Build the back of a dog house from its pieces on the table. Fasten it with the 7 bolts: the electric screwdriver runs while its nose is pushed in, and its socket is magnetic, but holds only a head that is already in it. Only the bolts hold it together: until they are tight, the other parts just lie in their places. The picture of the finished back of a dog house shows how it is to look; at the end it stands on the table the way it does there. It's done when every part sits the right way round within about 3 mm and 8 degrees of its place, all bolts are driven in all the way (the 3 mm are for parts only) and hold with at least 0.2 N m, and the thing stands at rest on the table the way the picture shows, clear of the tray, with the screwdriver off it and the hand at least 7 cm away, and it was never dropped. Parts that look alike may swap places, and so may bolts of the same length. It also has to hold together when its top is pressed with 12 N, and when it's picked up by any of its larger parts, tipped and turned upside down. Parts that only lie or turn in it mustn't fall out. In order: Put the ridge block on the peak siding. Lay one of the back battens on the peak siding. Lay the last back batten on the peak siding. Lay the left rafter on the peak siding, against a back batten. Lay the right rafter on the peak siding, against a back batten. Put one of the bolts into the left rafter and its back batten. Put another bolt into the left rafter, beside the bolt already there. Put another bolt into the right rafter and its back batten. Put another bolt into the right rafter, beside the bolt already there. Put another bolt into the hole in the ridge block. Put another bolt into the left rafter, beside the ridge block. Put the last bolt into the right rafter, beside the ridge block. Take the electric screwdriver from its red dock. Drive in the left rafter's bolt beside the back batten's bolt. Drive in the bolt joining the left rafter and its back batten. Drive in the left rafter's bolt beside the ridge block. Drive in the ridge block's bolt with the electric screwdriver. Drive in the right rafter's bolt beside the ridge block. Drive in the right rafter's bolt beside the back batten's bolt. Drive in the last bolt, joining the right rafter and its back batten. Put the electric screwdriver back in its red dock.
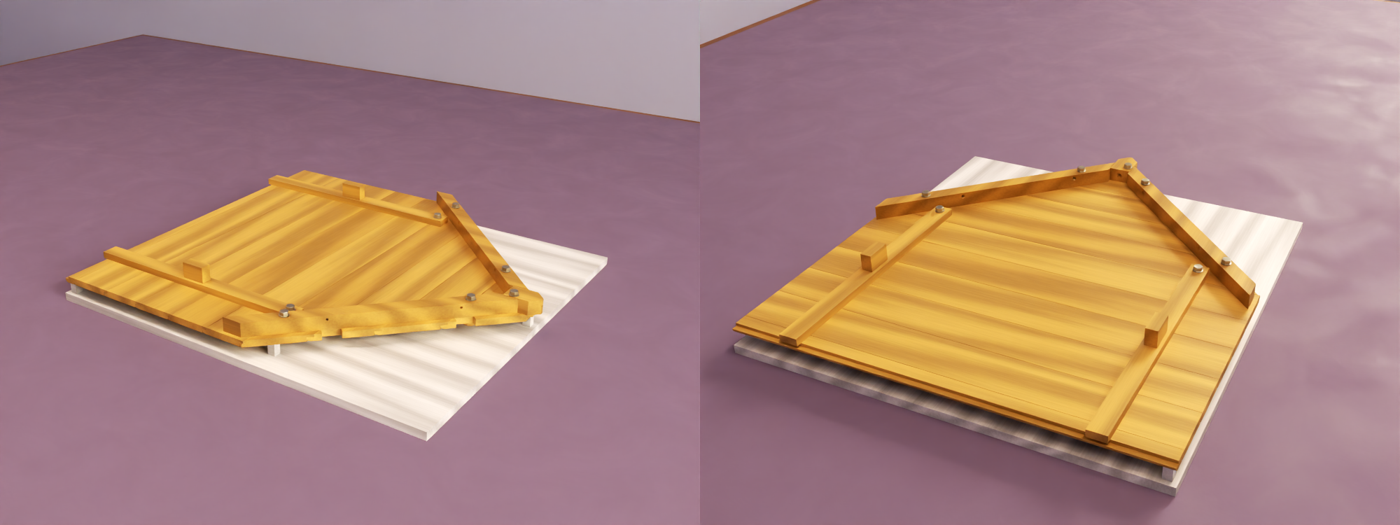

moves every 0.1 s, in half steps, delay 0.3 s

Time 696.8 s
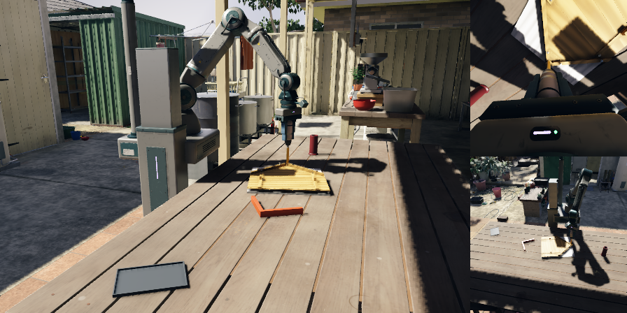C515 R549577620500600504422502437032e499460658

R500508500
hold
hold
hold
R498510500
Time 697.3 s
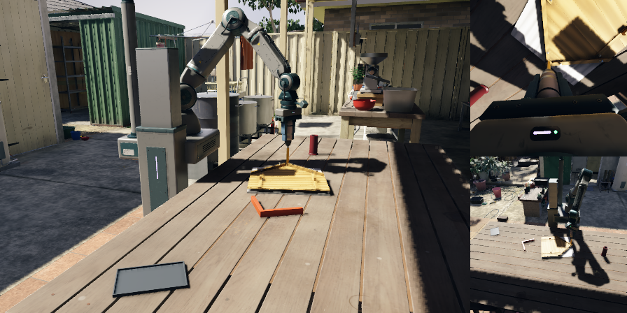C515 R549577620500600504422502437032e500461658

hold
R498508500
hold
hold
R500510500
